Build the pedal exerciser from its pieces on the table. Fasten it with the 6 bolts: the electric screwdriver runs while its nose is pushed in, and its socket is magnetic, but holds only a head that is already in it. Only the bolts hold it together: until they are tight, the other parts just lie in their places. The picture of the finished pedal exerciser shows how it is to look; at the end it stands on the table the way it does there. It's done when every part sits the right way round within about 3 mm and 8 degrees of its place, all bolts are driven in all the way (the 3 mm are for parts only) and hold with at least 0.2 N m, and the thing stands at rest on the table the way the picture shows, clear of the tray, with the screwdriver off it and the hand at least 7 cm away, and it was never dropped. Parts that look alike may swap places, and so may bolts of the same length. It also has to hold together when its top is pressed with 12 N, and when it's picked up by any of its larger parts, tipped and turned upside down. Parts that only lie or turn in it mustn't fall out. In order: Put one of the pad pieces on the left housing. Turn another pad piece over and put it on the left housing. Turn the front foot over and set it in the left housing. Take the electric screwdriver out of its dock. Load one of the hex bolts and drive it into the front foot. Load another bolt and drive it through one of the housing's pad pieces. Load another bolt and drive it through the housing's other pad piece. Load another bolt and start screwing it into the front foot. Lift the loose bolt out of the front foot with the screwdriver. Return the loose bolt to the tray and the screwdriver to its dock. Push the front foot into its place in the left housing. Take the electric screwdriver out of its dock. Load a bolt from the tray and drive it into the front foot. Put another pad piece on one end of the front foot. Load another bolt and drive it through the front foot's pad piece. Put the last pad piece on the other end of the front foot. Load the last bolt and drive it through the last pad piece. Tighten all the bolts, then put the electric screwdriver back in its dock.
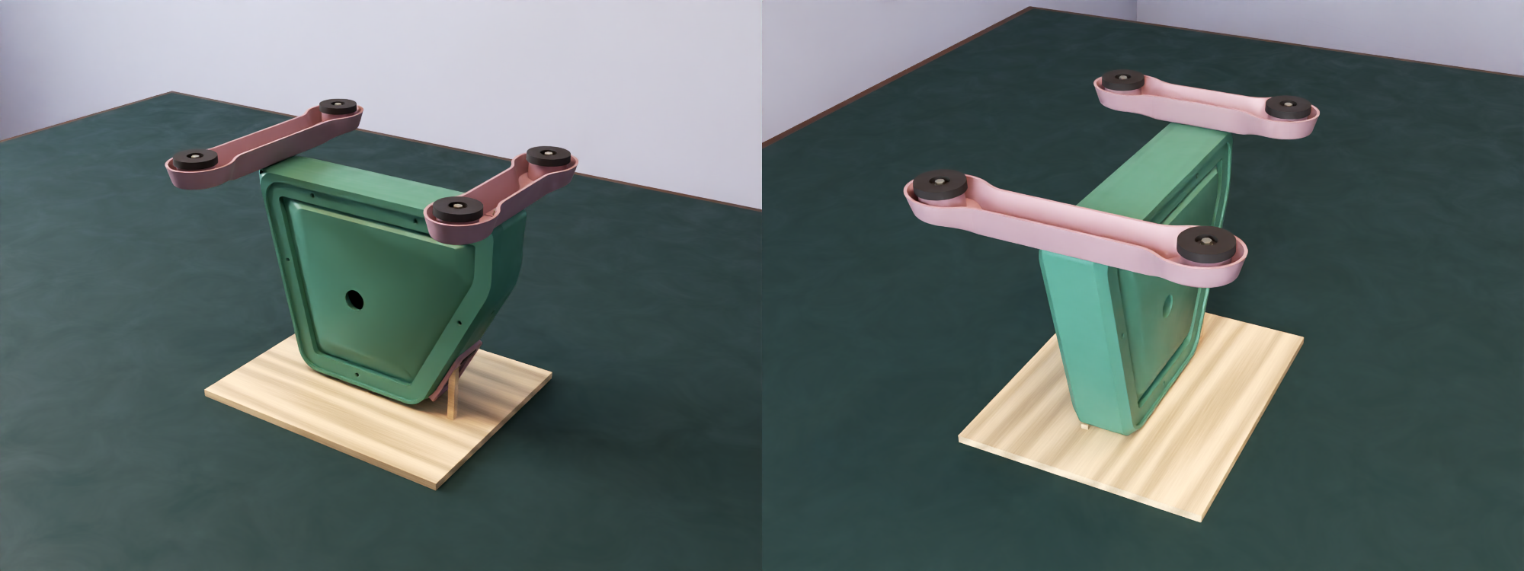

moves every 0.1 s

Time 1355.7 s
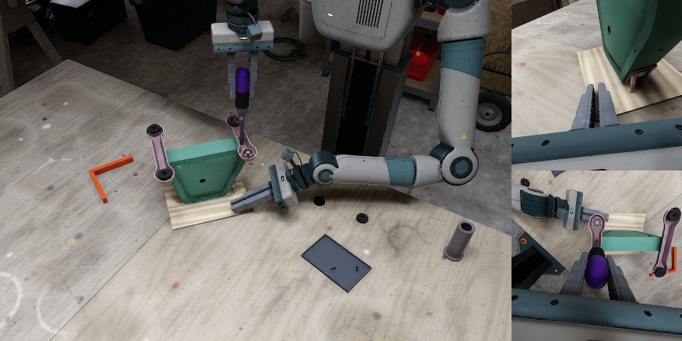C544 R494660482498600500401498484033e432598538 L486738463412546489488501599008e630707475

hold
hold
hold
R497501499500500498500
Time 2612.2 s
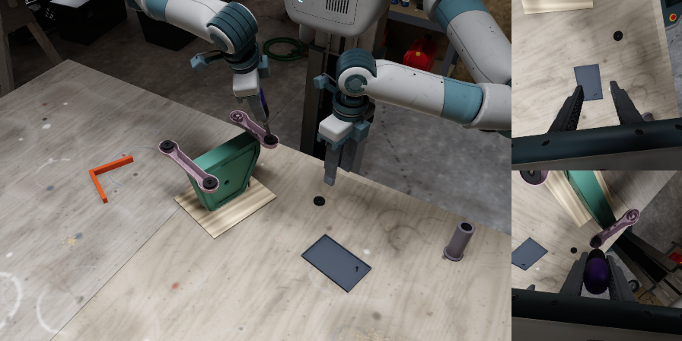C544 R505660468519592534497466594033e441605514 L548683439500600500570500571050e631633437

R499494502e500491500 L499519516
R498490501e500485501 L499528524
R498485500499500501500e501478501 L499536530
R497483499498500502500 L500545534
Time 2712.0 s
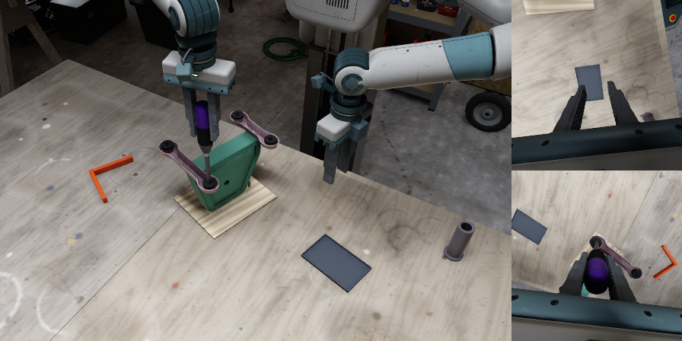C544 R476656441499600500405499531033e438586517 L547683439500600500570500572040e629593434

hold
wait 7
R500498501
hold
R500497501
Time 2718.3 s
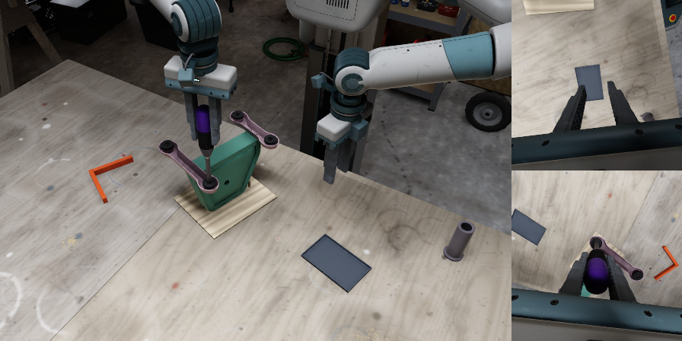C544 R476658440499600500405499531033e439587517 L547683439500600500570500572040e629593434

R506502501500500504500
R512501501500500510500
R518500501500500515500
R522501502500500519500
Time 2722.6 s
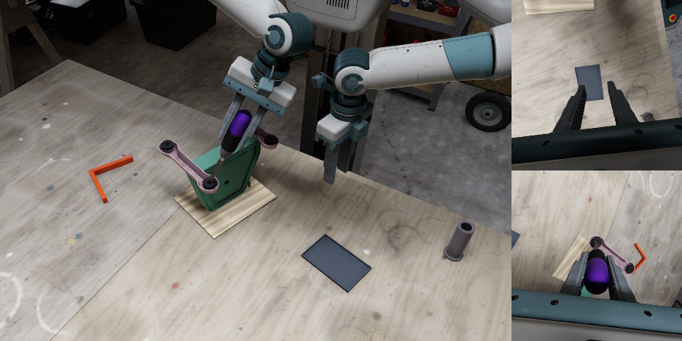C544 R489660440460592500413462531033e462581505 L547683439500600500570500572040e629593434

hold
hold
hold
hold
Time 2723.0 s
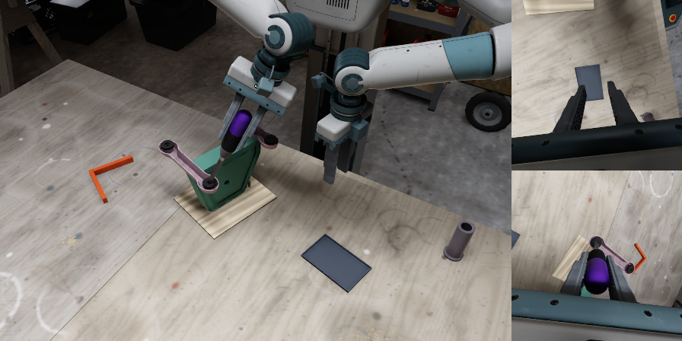C544 R489660440460592500413462531033e462581505 L547683439500600500570500572040e629593434

hold
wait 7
R500499501 L503499502
R501497502 L507499503
R502493502 L515498505
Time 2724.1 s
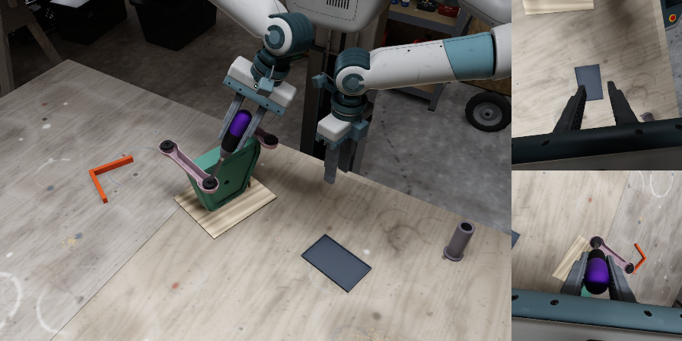C544 R489659440460592500413462531033e462581505 L548683439500600500570500572040e629593434

R504489504500500499500 L523498507
R508484510500500497500 L533497510
R513481518500500495500 L540498512
R518482529500500492500 L544498514e542501514
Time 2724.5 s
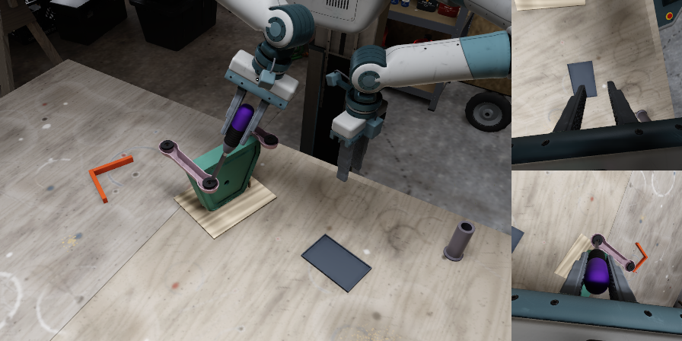C544 R491656442463593500412465531033e461578506 L556683441500600500570500572040e639594437

R522485540500500488500 L545499514
R527488551500500484500e466492521 L541499513
R530490560500500482500 L535499512
R532491564500500481500 L526499509
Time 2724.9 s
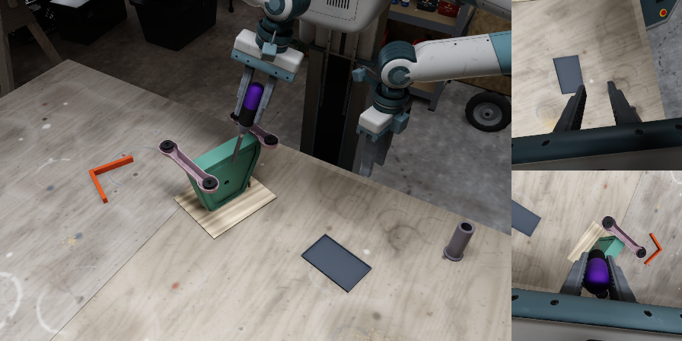C544 R499652455476597499408478531033e451575512 L570682445500600500570500572040e652595442

R531493563500500481500 L518499507
R528495554501500483500
R523497542501500486500
R517499528
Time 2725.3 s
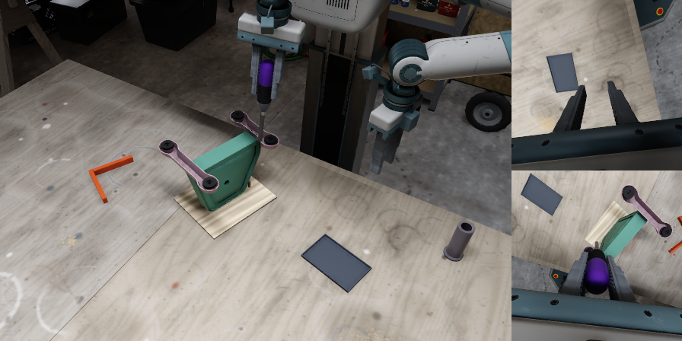C544 R507651471493600499405494531033e440576519 L574682446500600500570500571040e657595444

R511500517501500494500
L501499502
L501499502
hold
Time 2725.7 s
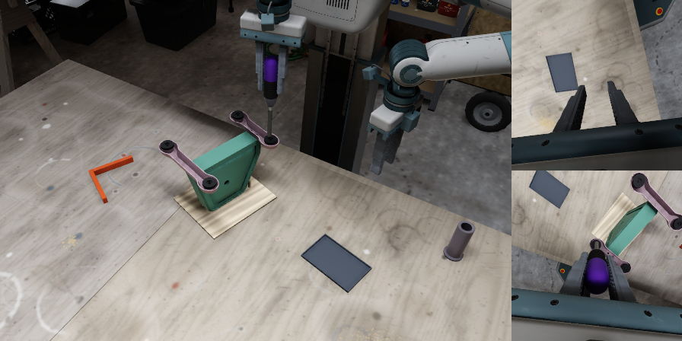C544 R511651476500600500405500531033e438578520 L574683446500600501570499572040e657595445

hold
hold
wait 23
R501500503
R501502505
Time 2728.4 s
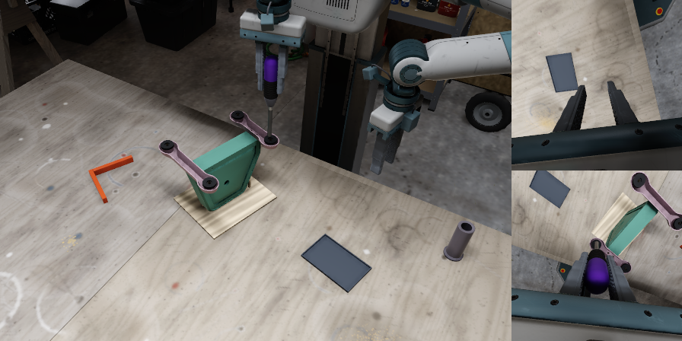C544 R511651477500600500405500531033e438578520 L574683446500600501570499572040e657595445

R502507507
R502510509
R502510509
R502508507e500503499
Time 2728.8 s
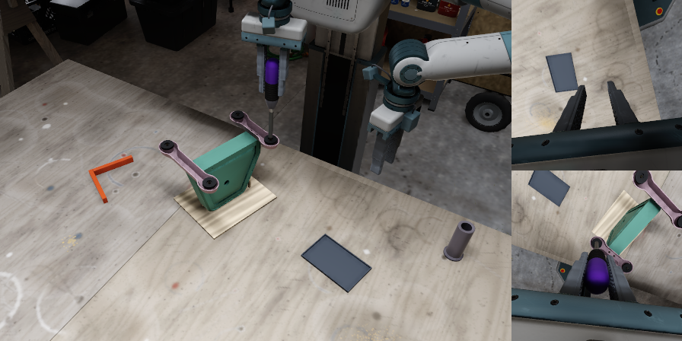C544 R511654478500600500405500531033e437580520 L574683446500600501570499572040e657595445

hold
hold
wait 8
R499499502
R498499502
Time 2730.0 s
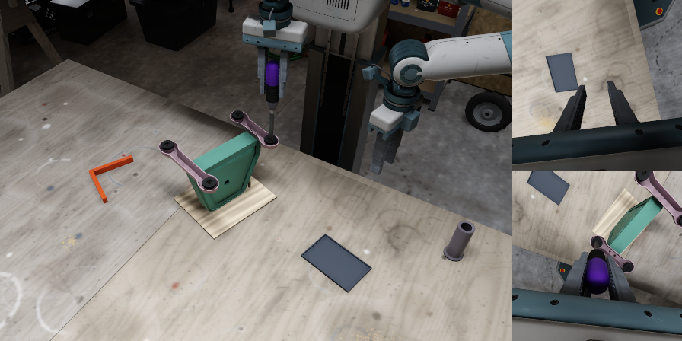C544 R512656479500600500405500531033e437580520 L574683446500600501570500572040e657595445

hold
hold
hold
R500498502
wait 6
R499499502
R499500502
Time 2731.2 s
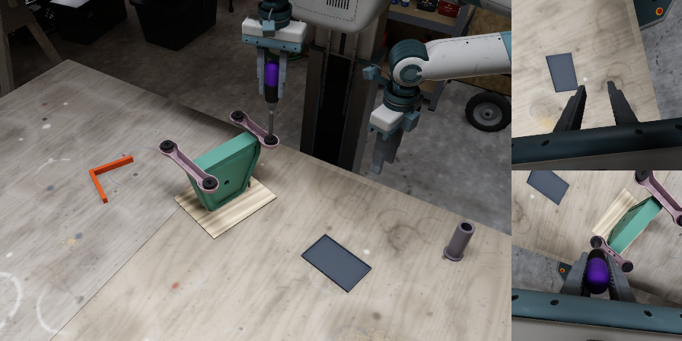C544 R511656479500600500405500531033e437580520 L574683446500600501570499572040e657595445

R499502502
R499504502
R500505502
R500507502
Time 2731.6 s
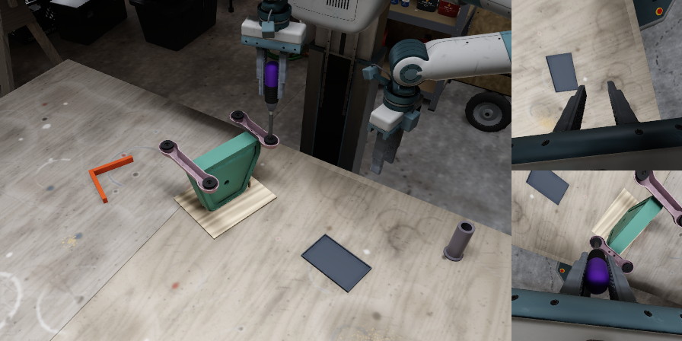C544 R511657479500600500405500531033e437580520 L574682446500600500570500572040e657595445

R500508502
R500508502
R499507502
hold
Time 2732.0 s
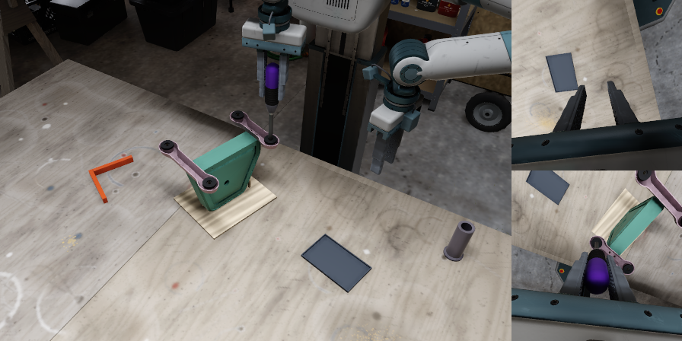C544 R511658479500600499405500530033e437581520 L574682446500600500570500572040e657595444

hold
hold
hold
hold
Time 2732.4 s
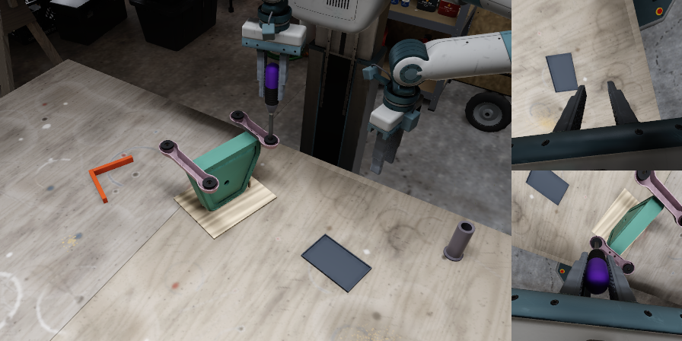C544 R511658479500600499405500531033e437581520 L574683446500600500570500572040e657596444

hold
hold
R499506502
R499504502
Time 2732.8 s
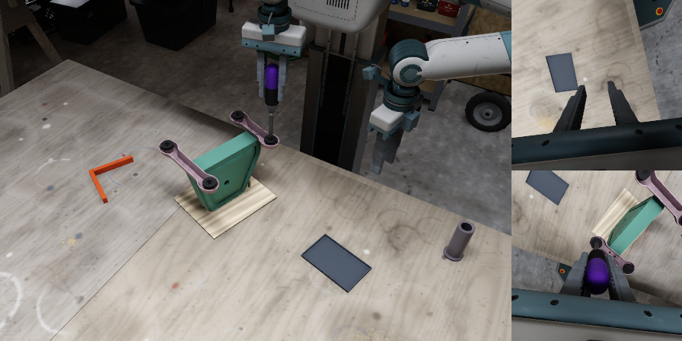C544 R511658479500600499405500531033e437581520 L574683446500600501570500572040e657596444

hold
hold
hold
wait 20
R498503503500500499500
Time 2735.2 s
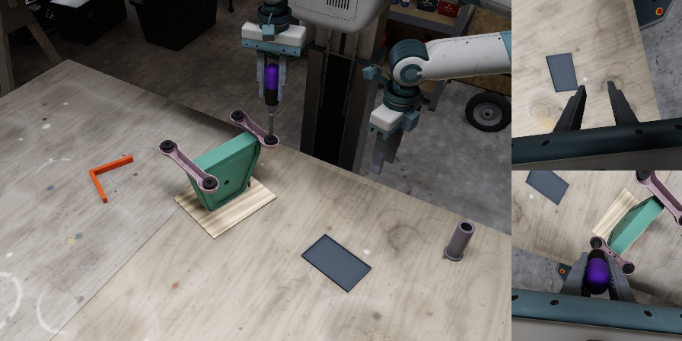C544 R511658479500600499405500531033e437581520 L574682446500600501570500572040e657595444

R494501505497500496500
R490499508495500491500
R485499511492501487500
R481501513490501483500
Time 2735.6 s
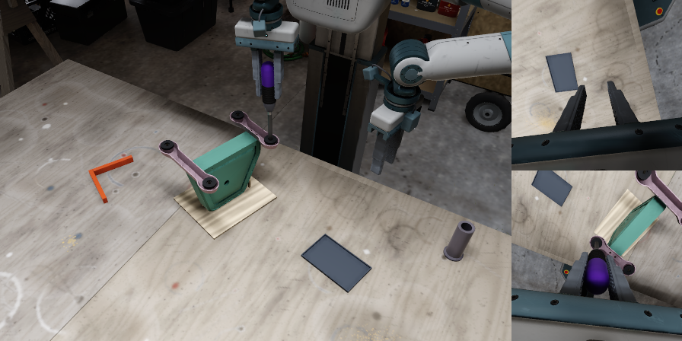C544 R509658481507600495405508531033e430584525 L574683446500600501570500572040e657595444

R479503515489500481500
R479504515489500481500
R482505513490500483500
R486505511492500487500e469526544
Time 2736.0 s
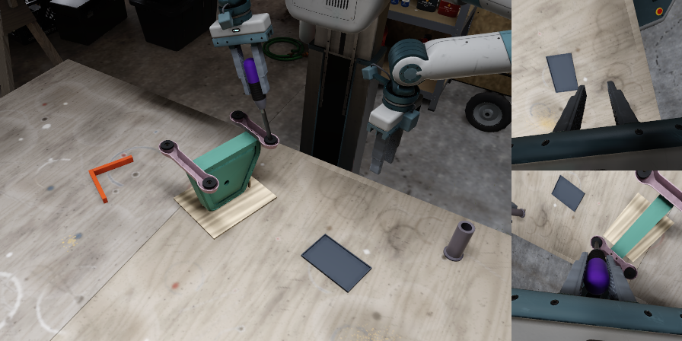C544 R502659485527595483409531529033e414594543 L574682446500600501570500572040e657596445

hold
R497502505498500496500
hold
R500500502
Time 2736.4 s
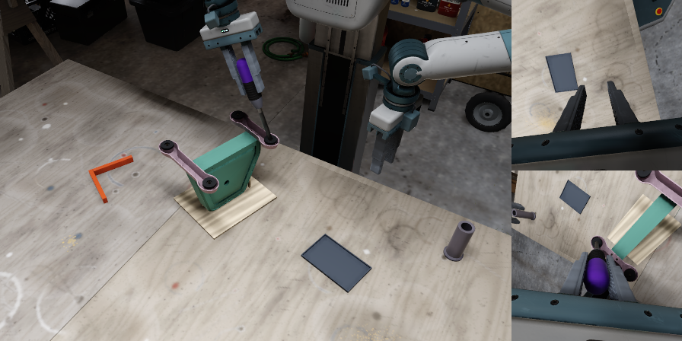C544 R500660486533592479412538527033e409597549 L574682446500600501570499572040e657594444

hold
hold
hold
hold
